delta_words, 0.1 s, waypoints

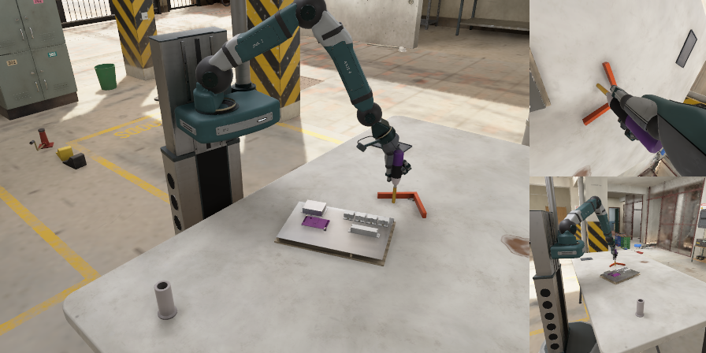R 433 686 1238, 55 52 -66, 28 63 73, 0, tips 71 93 78, 22 52 87, 5 43 73. Base. Camera 815, -2 48 88, 100 4 0

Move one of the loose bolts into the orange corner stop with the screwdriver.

R left 9 down 1 near 2 ccw 1t492504501i500498495m500502495
